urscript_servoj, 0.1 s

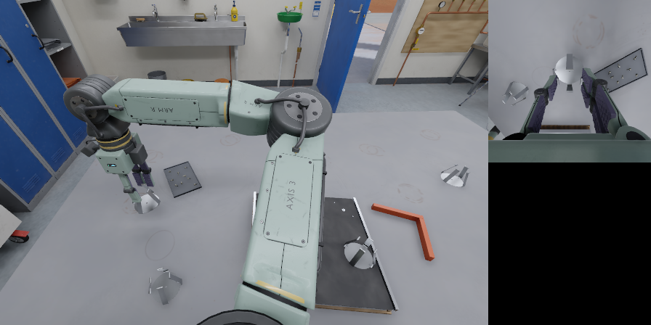R joints 24 109 -82 107 -70 92 2, 615 248 134, 0 0 -100, 99 -12 0, 42. Torso joints 576. Base. Camera 239 -4 552, 74 -3 -67, -4 -100 0
servoj([0.4220, 1.9023, -1.4286, 1.8725, -1.2140, 1.6030, 0.0283])
rq_move(165)
set_torso([0.576])
set_base([0.000, 0.000, 0.0000])

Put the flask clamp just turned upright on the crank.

servoj([0.4750, 1.9472, -1.3835, 1.8693, -1.1571, 1.6298, 0.1214])
rq_move(178)
